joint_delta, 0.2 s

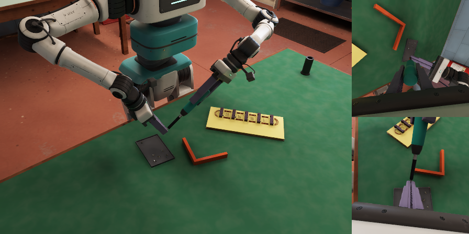R joints 83 82 -117 120 -85 36 -44, 360 -256 76, 18 49 -85, 94 -34 0, 2. L joints 66 15 -75 86 -81 64 -109, 403 -138 183, -24 -66 -71, 26 -75 61, 35. Torso joints 395. Base. Camera 1063 -785 854, -59 50 -63, 63 77 1

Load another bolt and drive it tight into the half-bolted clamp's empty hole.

R500500500500500500500501 L498498499500498497500490
